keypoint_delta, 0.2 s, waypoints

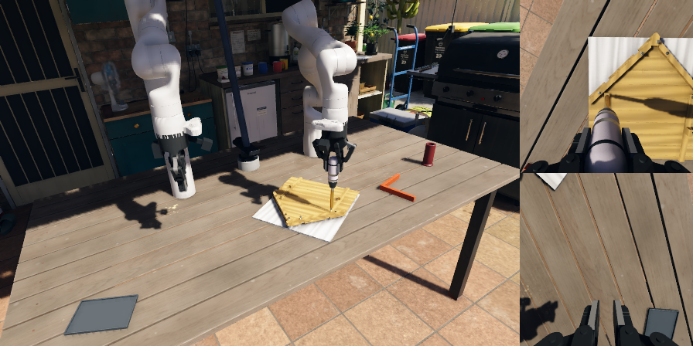R -239 391 731, 0 100 0, 16 0 -99, 14. L 201 442 875, 1 100 -1, -85 1 52, 32. Camera 641, -3 46 89, 100 7 0

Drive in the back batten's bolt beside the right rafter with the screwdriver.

R498500499504500502504501502 L497502500531500483477500516
